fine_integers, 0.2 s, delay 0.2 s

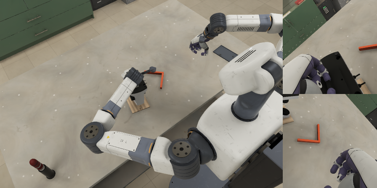R 471 -280 294, -26 -5 -97, 95 17 -26, 15, tips 17 26 106, 17 68 108, 6 43 74, -10 40 66, -22 39 59. L 601 63 201, 3 -10 -99, -97 24 -5, 6, tips 18 -32 106, 18 -61 107, 7 -45 64, -10 -42 57, -22 -41 52. Base. Camera -70 442 1165, 49 -30 -81, -59 -80 -6
47054,-28005,29399,-18984,-22676,2995,1454,1685,2600,10627,1712,6794,10761,643,4315,7377,-1002,4005,6622,-2150,3913,5943,60087,6324,20078,19064,-24440,1524,574,1797,-3216,10637,1834,-6104,10725,663,-4476,6430,-1037,-4202,5742,-2155,-4096,5247,0,0,0

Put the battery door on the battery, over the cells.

47051,-28003,29402,-18986,-22678,2995,1462,1679,2588,10627,1702,6793,10754,643,4318,7389,-1009,4024,6566,-2130,3917,5881,59748,6285,20034,19010,-24426,1442,0,1758,-3534,10521,1858,-5757,10601,665,-4478,6421,-1059,-4207,5730,-2112,-4092,5240,0,4,0
